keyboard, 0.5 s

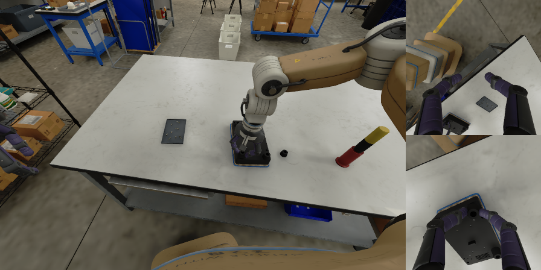R 146 508 339, -1 100 1, -87 -1 50, 19, tips 0 -18 146, 0 18 146. L -370 303 183, 0 100 0, -65 0 76, 44, tips 0 30 146, 0 -30 146. Base. Head -15 50. Camera 580, 0 77 64, 100 0 0

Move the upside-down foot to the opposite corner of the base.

R> a1 f5 x15 thumb 0 -3 1 index 0 3 0
